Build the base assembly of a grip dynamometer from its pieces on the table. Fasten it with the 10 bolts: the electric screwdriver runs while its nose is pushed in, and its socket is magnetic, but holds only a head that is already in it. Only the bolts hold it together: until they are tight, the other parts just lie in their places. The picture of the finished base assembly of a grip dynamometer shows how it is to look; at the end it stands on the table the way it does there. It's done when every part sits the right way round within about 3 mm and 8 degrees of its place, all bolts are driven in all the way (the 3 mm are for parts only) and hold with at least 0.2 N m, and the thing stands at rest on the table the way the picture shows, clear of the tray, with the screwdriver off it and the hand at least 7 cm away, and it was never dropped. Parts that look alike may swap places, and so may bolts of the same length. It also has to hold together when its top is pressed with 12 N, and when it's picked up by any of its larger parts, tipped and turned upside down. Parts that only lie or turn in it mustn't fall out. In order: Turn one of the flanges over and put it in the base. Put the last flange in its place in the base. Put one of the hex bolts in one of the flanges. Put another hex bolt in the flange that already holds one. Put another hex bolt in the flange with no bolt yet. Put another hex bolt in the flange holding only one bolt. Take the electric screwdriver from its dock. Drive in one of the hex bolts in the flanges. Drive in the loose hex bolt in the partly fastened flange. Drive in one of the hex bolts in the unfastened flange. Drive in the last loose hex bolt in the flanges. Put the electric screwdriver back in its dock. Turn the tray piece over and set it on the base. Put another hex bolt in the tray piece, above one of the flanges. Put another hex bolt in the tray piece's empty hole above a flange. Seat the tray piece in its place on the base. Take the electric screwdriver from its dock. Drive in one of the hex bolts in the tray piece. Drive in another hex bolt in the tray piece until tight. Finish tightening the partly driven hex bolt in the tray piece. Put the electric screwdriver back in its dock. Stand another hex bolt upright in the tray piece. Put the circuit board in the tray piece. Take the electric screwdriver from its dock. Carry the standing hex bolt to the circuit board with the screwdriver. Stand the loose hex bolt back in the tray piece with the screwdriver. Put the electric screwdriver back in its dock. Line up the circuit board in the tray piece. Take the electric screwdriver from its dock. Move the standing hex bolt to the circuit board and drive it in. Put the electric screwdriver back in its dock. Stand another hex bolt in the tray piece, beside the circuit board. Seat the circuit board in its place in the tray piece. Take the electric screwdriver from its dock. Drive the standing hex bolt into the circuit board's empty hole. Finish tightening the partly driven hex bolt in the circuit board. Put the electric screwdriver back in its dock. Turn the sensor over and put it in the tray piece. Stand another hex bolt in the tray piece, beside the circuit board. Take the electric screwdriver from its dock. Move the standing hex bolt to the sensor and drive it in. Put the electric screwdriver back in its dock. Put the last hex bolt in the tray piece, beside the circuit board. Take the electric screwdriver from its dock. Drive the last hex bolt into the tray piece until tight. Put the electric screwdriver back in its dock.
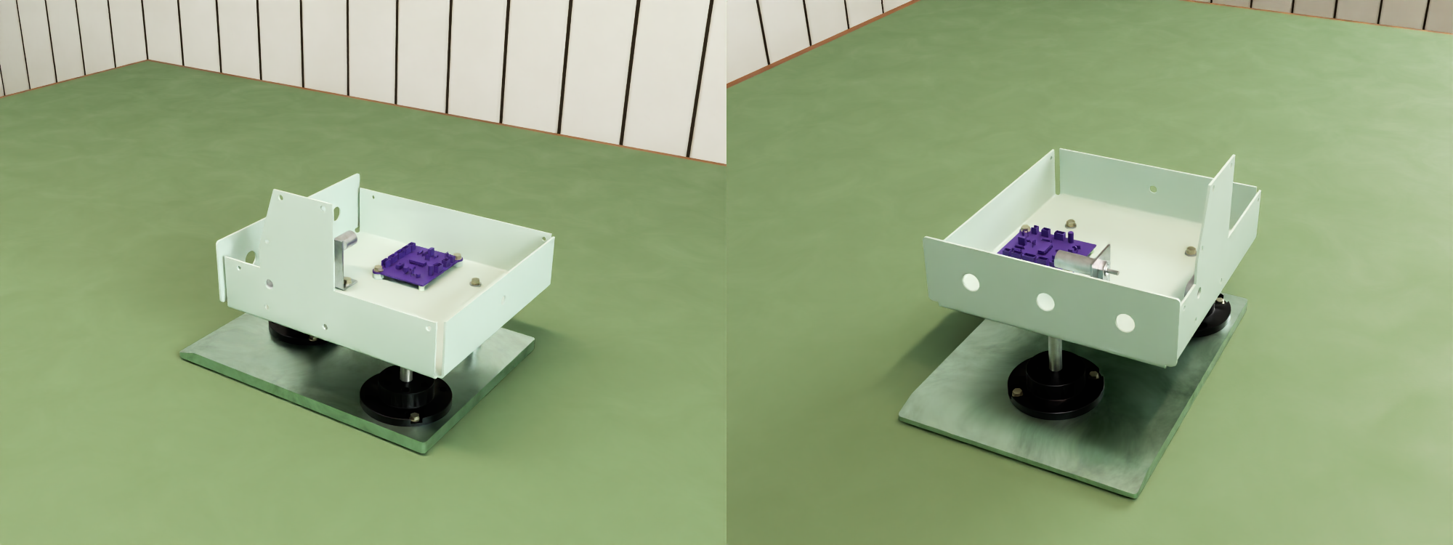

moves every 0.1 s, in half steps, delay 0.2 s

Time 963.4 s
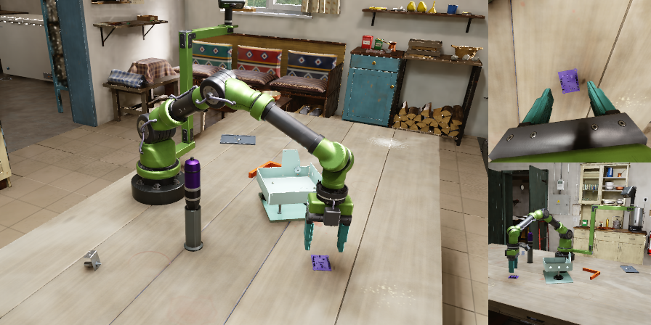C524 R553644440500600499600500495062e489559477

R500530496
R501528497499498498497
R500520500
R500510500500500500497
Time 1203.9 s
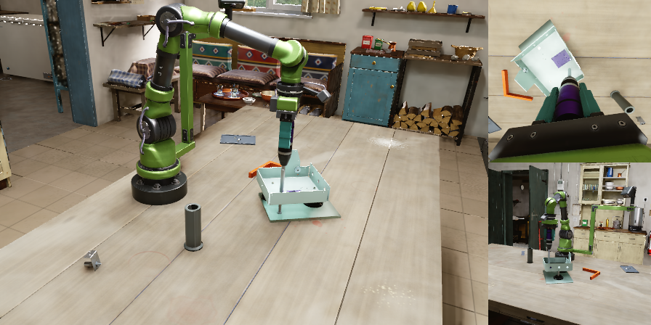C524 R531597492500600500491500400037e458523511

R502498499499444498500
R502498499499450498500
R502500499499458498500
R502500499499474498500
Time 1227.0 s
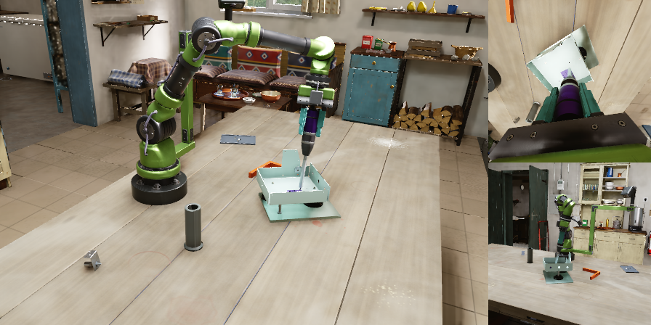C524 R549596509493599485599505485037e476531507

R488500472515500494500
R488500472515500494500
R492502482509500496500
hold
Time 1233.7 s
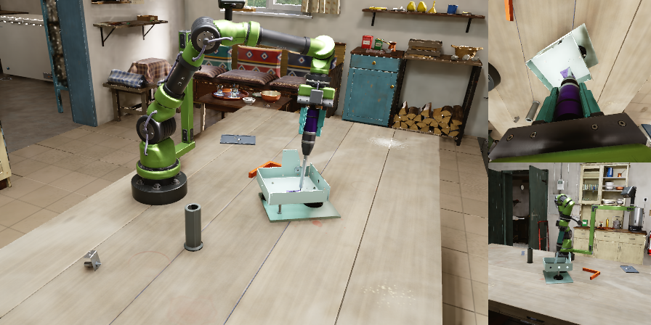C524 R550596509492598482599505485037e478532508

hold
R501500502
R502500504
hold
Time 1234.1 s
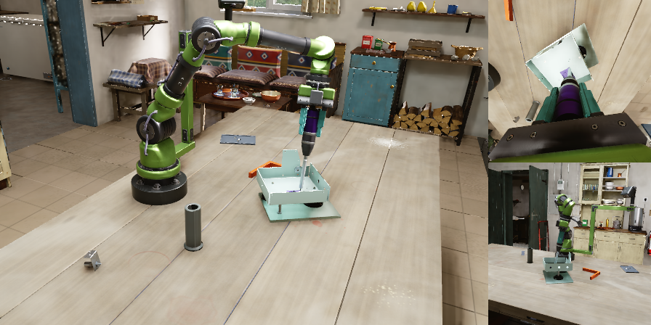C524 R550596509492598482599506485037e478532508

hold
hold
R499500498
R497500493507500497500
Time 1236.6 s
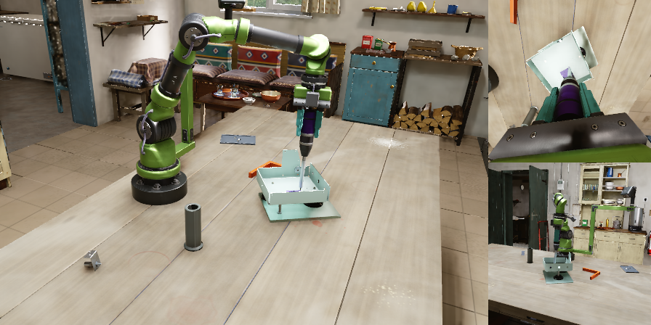C524 R549595507494599487599504486037e475531506

hold
hold
R500498500500500500500
hold
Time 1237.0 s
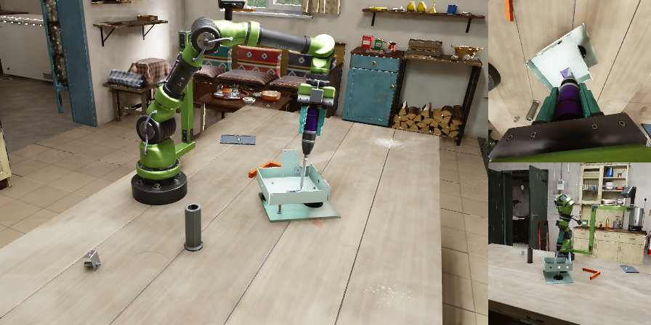C524 R550595509492598482599505485037e478532508

hold
hold
hold
hold
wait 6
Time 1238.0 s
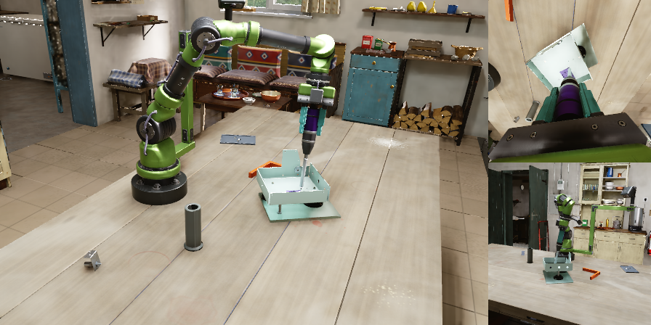C524 R550595509492598482599505485037e478532508

hold
hold
hold
hold
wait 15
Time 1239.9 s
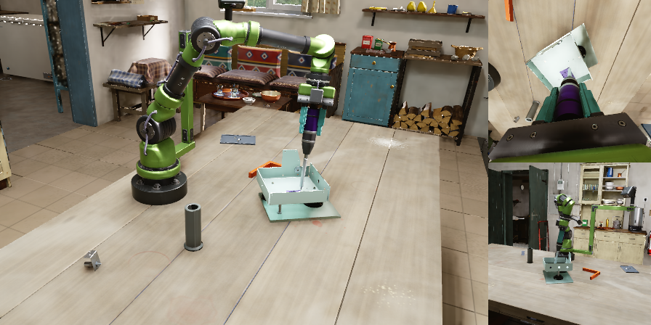C524 R550595509492598482599505485037e478532508

hold
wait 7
R499498503
R499500503
hold
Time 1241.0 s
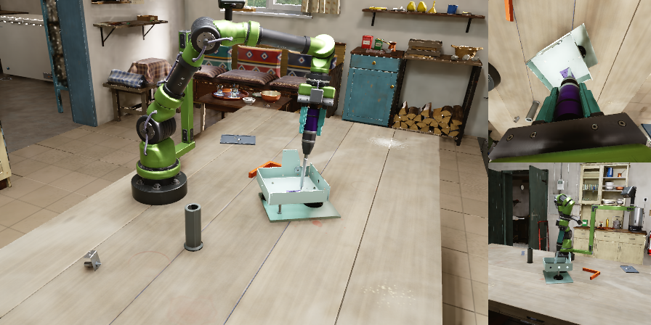C524 R550595509492598482599505485037e478532508

R500502500501500502500
R500502500
R500502500
hold
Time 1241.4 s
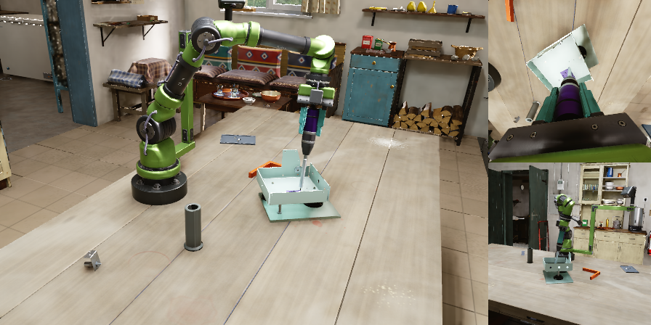C524 R550596509491598482599506485037e478532507

R501500502
hold
R502500504
hold
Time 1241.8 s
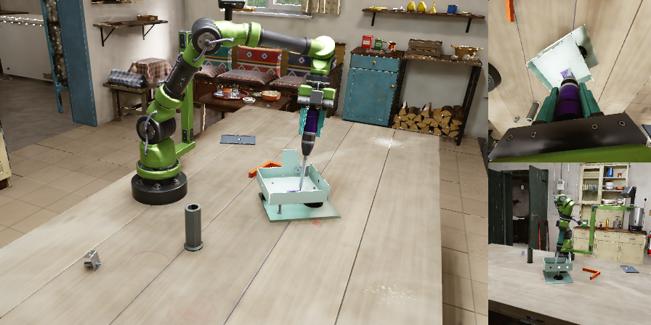C524 R550596509491598482599506485037e478532508

R502502504
R501500502
hold
R499502503
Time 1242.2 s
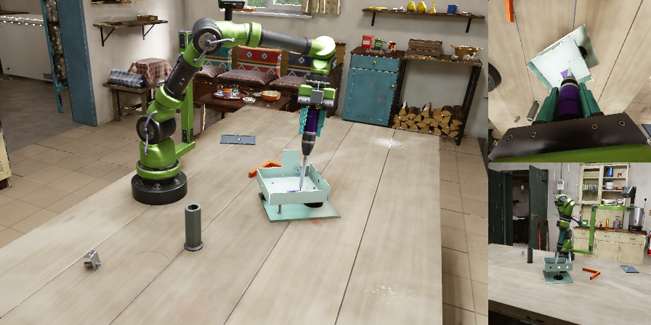C524 R550596510491598481599506485037e479532508

R497502497504500498500
R493502488509500496500
R489500481515500494500
R488498477517500493500
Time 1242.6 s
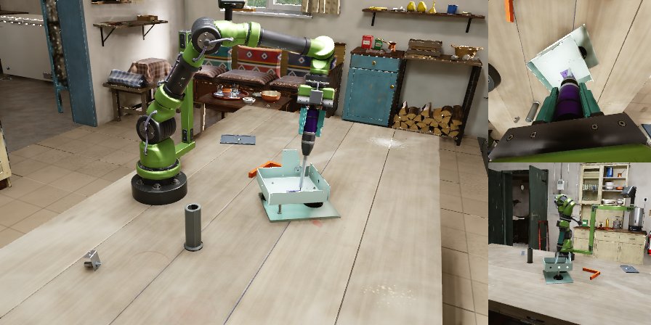C524 R549596508494599486599504486037e477531507

R488500477517500493500
R487502475517500493500
R489502481513500494500
hold
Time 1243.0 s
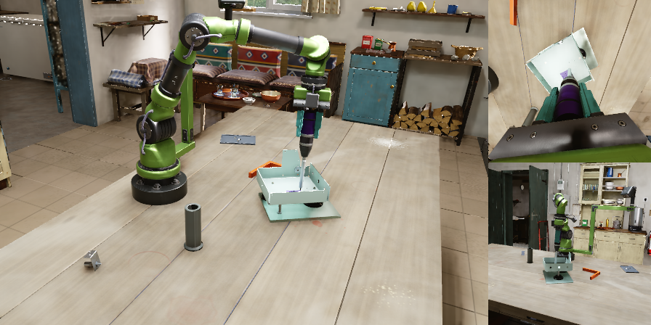C524 R547596503500600498599500486037e470529504

hold
hold
hold
hold
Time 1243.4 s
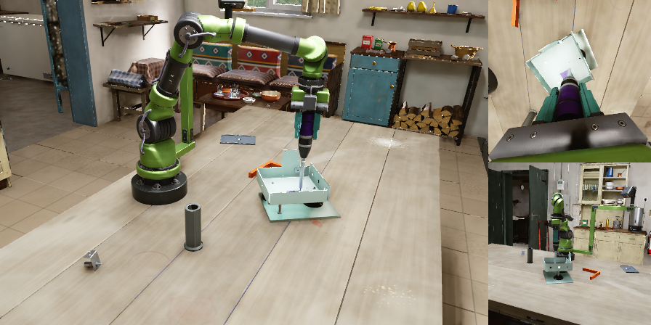C524 R546595503500600499599500486037e469529504

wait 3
R499500498
R499498498
R502496506495500504500
R507492517486500508500
R515494529478500510500
R520496537474500511500
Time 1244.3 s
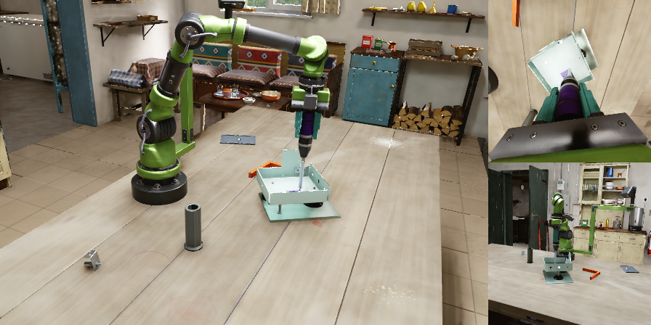C524 R547595505496600493599503486037e471529504

R517500530480500509500
hold
R503498501
hold
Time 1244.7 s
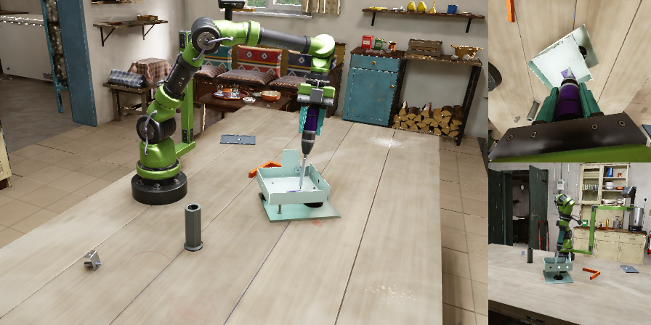C524 R550595509492598482599506485037e478532508

hold
hold
hold
hold
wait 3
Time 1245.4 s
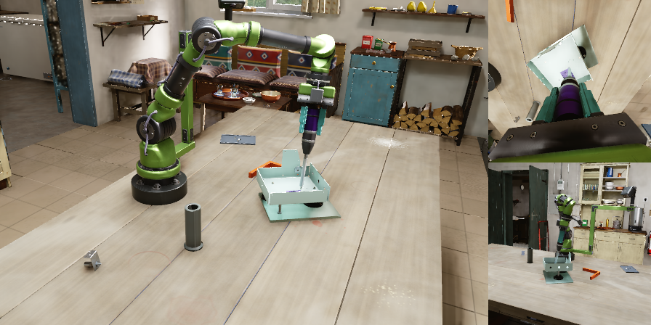C524 R550595509492598482599506485037e478532508

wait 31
R499498498
R495498493
R494500492
hold
R498502501
hold
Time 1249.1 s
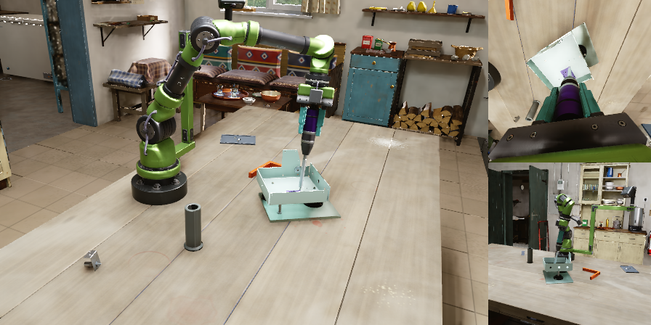C524 R549595508492598482599505485037e477532508

hold
R500500500
hold
R501500502
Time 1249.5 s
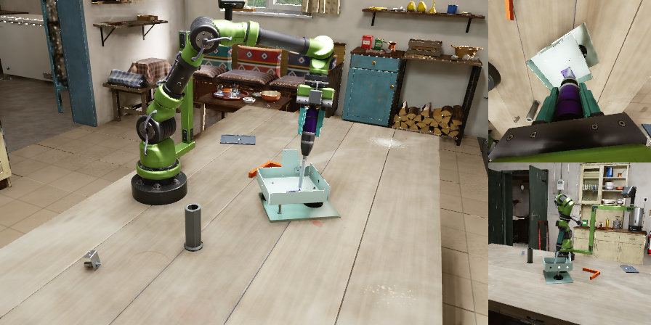C524 R549596508492598482599505485037e477531508

hold
hold
R501498502
R502500504
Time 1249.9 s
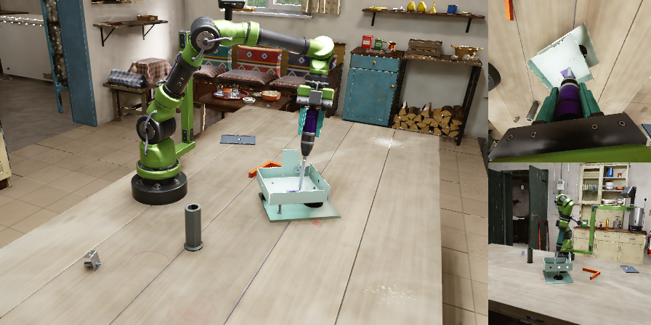C524 R549596509492598482599506485037e477532508

hold
R500500500
R497498493504500498500
R494496485509500496500
R491494480513500494500e474492481
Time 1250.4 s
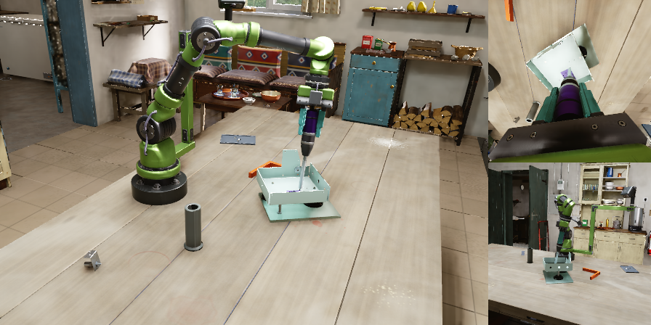C524 R549596509492598483599505485037e477531508

R488494477514500492500
R488496477516500491500
R490498478517500493500
R493498483511500495500
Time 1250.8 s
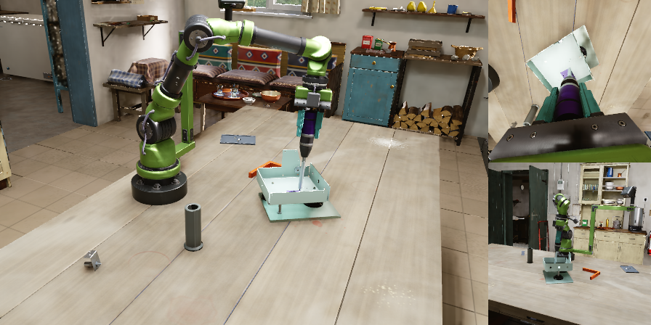C524 R547596504498600494599501486037e471529504

hold
hold
R500498500
hold
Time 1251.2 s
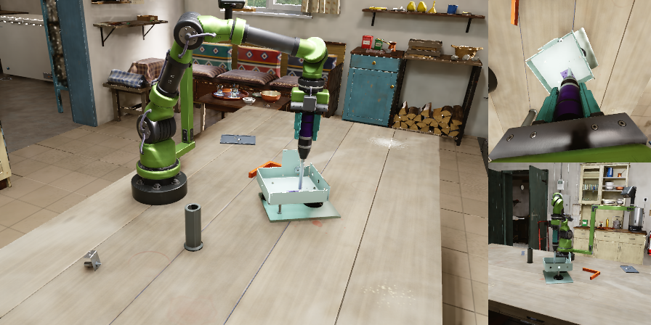C524 R546596502500600498599500486037e469529503

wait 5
R500498500502500499500
hold
hold
hold
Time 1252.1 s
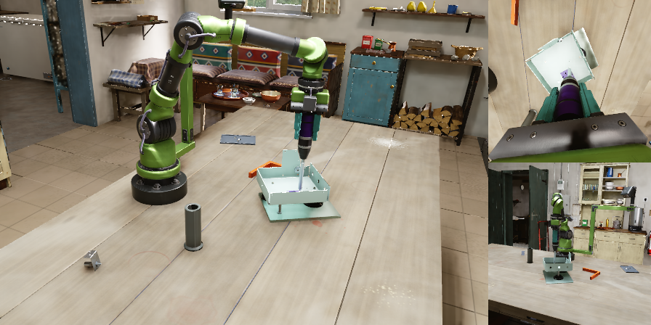C524 R546596502500600499599500486037e469529503

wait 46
R501498502
hold
R501500502
R500502500
R500502500
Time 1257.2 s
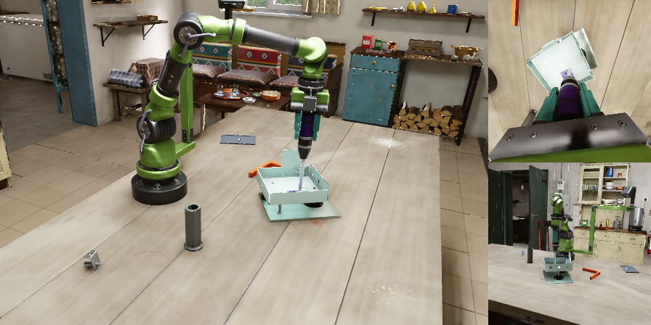C524 R546596502500600499599500486037e469529503

R500502500
hold
R500504500
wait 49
R500502500
R500500500
hold
R498500501
hold
R496502500
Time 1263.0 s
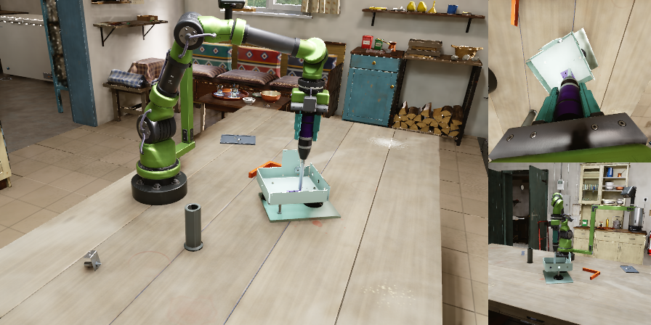C524 R546596502500600499599500486037e469529503

hold
hold
R502502499
R504502500
